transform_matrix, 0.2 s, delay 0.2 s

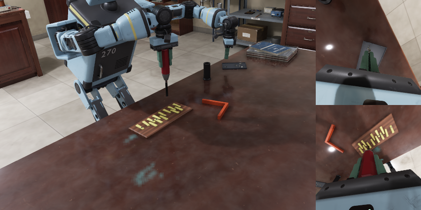R 554 -55 267, -1 -1 -100, -35 -94 1, 33. L 426 588 75, -6 -6 -100, -66 75 0, 2. Base. Camera 1437 -889 731, -66 58 -48, 69 72 -8
right matrix: 0.937 -0.350 -0.005 0.554 -0.350 -0.937 -0.007 -0.055 -0.002 0.009 -1.000 0.267; gripper: 0.033
left matrix: -0.750 -0.658 -0.061 0.426 -0.656 0.753 -0.056 0.588 0.083 -0.002 -0.997 0.075; gripper: 0.002
base: 0.000 0.000 0.000

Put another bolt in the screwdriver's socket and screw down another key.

right matrix: 0.937 -0.350 -0.005 0.554 -0.350 -0.937 -0.007 -0.056 -0.002 0.008 -1.000 0.268; gripper: 0.000
left matrix: -0.670 -0.725 -0.161 0.465 -0.704 0.689 -0.172 0.501 0.235 -0.002 -0.972 0.103; gripper: 0.005
